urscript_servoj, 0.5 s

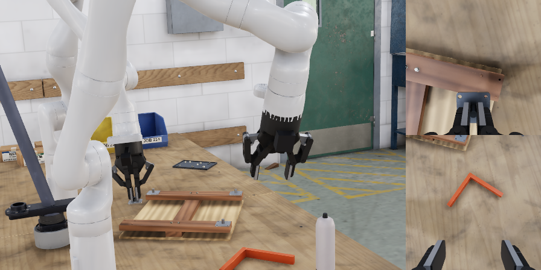R joints -62 27 -35 90 -5 79 107, 412 -494 265, 0 38 -92, 97 -21 -8, 60. L joints 75 23 14 120 -17 31 60, 220 -33 117, 1 -14 -99, -95 30 -6, 7. Camera -75 -1509 584, 31 93 -21, 94 -33 -5
servoj([-1.0837, 0.4655, -0.6047, 1.5689, -0.0879, 1.3741, 1.8702]) # right
rq_move(76) # right
servoj([1.3068, 0.4048, 0.2494, 2.0959, -0.2977, 0.5372, 1.0449]) # left
rq_move(235) # left

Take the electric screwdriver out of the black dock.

servoj([-1.0823, 0.4875, -0.5143, 1.3947, 0.0800, 1.4258, 1.8728]) # right
servoj([1.3976, 0.5328, 0.2450, 1.9971, -0.2037, 0.6314, 1.0756]) # left
rq_move(255) # left
